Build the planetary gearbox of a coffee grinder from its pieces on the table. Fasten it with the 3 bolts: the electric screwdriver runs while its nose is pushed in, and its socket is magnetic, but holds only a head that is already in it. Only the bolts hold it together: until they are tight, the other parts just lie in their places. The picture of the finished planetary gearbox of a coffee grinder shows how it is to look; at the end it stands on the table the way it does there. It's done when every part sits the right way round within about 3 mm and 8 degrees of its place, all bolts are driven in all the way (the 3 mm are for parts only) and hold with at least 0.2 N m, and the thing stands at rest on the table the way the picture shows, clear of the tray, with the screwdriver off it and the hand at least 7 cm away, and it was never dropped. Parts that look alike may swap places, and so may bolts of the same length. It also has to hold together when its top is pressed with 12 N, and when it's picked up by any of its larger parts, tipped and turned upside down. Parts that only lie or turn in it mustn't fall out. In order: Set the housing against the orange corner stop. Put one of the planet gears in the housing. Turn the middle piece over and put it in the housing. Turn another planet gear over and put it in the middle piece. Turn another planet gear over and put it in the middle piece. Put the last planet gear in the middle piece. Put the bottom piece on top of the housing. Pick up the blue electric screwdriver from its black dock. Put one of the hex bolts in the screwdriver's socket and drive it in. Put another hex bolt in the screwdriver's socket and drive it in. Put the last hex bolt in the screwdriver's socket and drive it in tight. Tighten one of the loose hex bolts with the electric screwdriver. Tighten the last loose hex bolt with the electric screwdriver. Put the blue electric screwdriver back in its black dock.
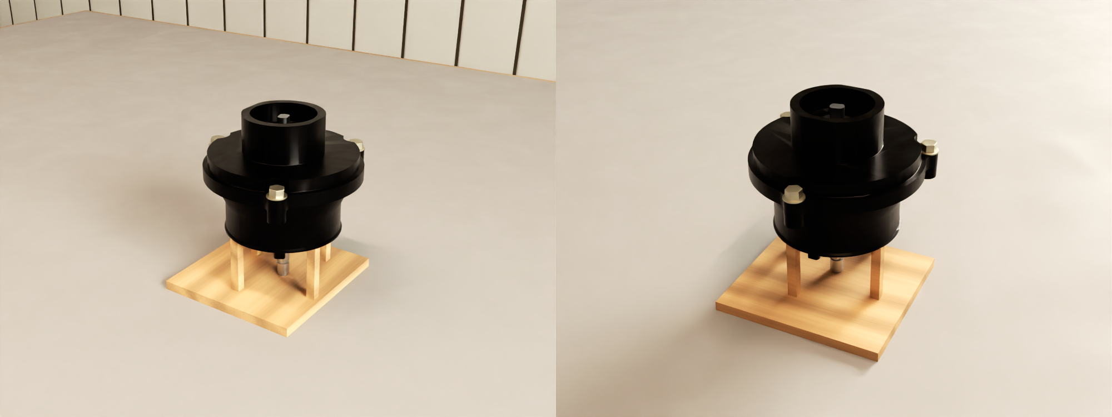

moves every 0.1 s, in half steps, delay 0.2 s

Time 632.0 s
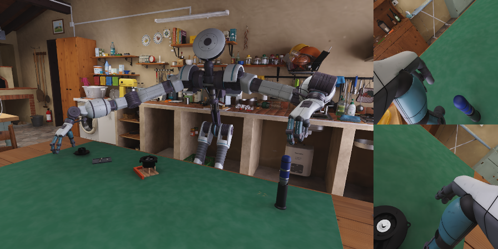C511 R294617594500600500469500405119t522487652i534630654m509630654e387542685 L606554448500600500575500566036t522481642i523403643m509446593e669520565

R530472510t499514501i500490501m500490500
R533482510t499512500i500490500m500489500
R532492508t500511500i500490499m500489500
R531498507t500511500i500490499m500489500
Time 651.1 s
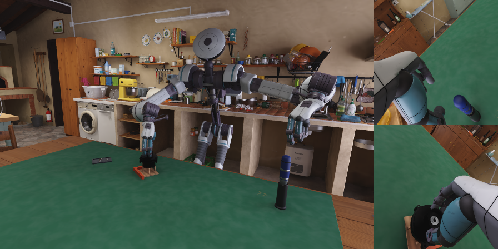C511 R447600534497600499494499400042t521526653i534588654m509588654e404562664 L606554448500600500575500566036t522481642i523403643m509446593e669520565

hold
hold
hold
R500500500t501511498i499494499m500495499
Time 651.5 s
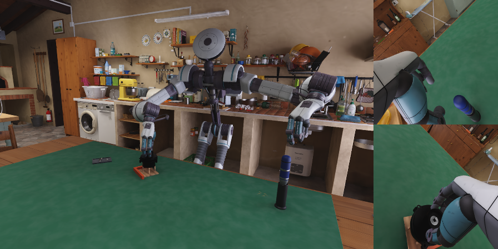C511 R447599534497600500490499401042t521526653i534588654m509588654e404563664 L606554448500600500575500566036t522481642i523403643m509446593e669520565

Rt500503500i500498500m500499500
Rt500499500i500501500m500501500
hold
Ri500501500m500501500
Rt500499500i500501500m500501500
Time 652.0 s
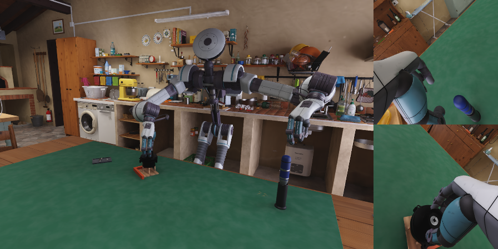C511 R447599534497600500490499401045t521524654i534589655m509589655e404563664 L606554448500600500575500566036t522481642i523403643m509446593e669520565

Rt500497500i500504500m500504500
Rt500495500i500505500m500505500
Rt500497500i500503500m500504500
Rm500501500
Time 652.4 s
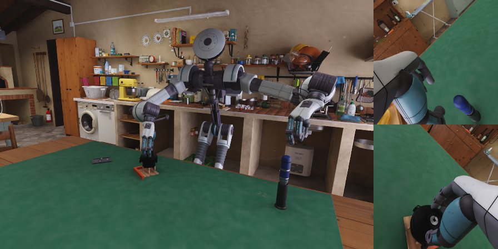C511 R447599534497600500490499401050t521522653i534592655m509592655e404563664 L606554448500600500575500566036t522481642i523403643m509446593e669520565

Rm500501500
Ri500499500
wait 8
R500502500
hold
R502504499
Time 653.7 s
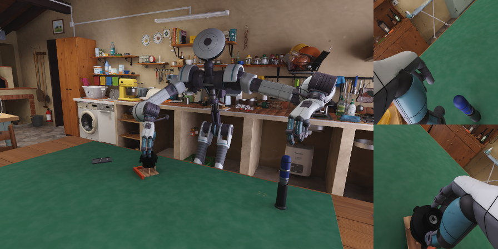C511 R447599534497600500490499401054t521520653i534594655m509595655e404563664 L606554448500600500575500566036t522481642i523403643m509446593e669520565

hold
R500504500
hold
R500504500
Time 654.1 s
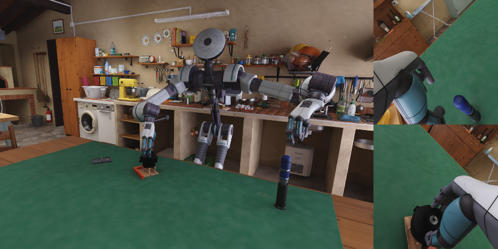C511 R447600534497600500490499401054t521520653i534594655m509595655e404563664 L606554448500600500575500566036t522481642i523403643m509446593e669520565

R500500500t501501500
hold
Rm500499500
hold
